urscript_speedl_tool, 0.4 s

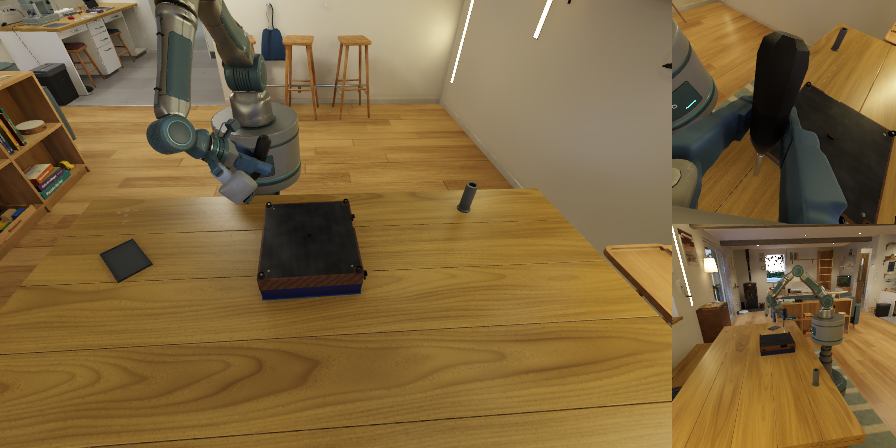R -184 448 728, 63 60 49, 52 14 -84, 31. Base. Camera 1467, 1 67 75, 100 -2 0

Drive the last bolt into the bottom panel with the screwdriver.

speedl(in_tool([0.133, 0.076, 0.115, -0.37, 0.34, 0.07]), a=5)
rq_move(254)
set_base([0.000, 0.000, 0.000])
